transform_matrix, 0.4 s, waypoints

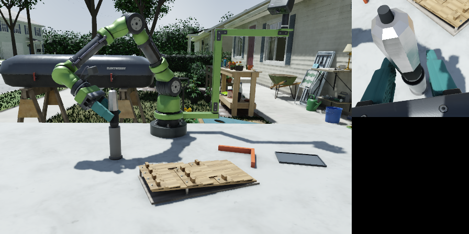R 299 -187 155, 18 78 -60, 97 -23 0, 44. Camera 1157 4 359, -97 2 -24, 2 100 1
matrix: 0.142 0.973 0.184 0.299 0.586 -0.232 0.776 -0.187 0.798 -0.003 -0.603 0.155; gripper: 0.044

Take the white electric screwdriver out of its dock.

matrix: 0.142 0.973 0.184 0.299 0.586 -0.232 0.776 -0.187 0.798 -0.003 -0.603 0.156; gripper: 0.000
